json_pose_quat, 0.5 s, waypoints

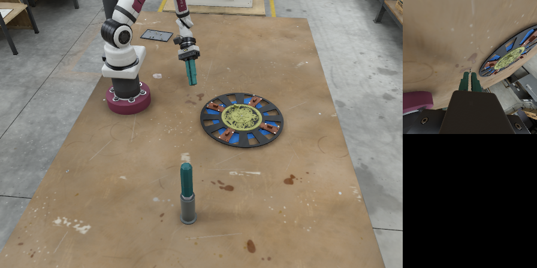R 245 82 814, 21 -70 -69, 86 -21 47, 6. Camera 385 -996 1563, -7 72 -69, 100 10 0
{"arm": {"position": [0.245, 0.082, 0.814], "rotation": [0.379, 0.769, 0.501, -0.112], "gripper": 0.006}}

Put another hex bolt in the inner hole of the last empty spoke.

{"arm": {"position": [0.355, -0.079, 0.817], "rotation": [0.434, 0.575, 0.631, -0.287], "gripper": 0.000}}
